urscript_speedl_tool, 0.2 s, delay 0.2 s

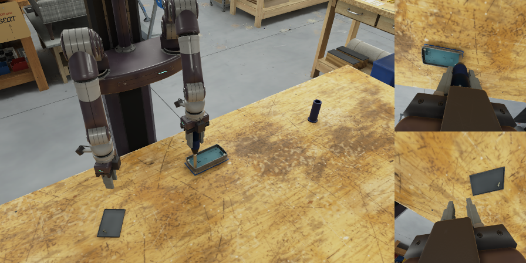R -311 894 780, 0 100 1, -8 1 -100, 30. L -12 834 925, 0 100 0, -85 0 -53, 37. Base. Camera 1767, 0 65 76, 100 0 0

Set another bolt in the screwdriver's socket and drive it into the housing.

speedl(in_tool([0.000, 0.000, 0.000, 0.00, 0.00, 0.00]), a=5) # right
rq_move(174) # right
speedl(in_tool([0.000, 0.000, 0.000, 0.00, 0.00, 0.00]), a=5) # left
rq_move(181) # left
set_base([0.000, 0.000, 0.00])
